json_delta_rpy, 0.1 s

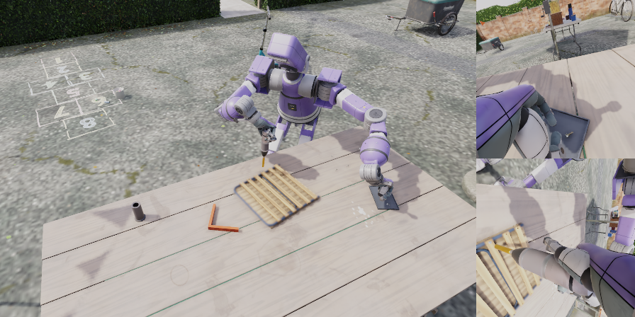R 556 50 224, 56 54 -63, -82 48 -32, 0, tips 71 93 79, 21 37 84, 5 38 73, -12 43 47. L 470 593 31, 12 29 -95, 92 -38 1, 4, tips 18 -33 106, 18 -61 108, 7 -43 74, -10 -40 66. Base. Camera 1595 383 1063, -69 -33 -64, -43 90 -1

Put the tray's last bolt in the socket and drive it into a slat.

{"left": {"position": {"x": 0.2, "y": 3.0, "z": -2.1}}}
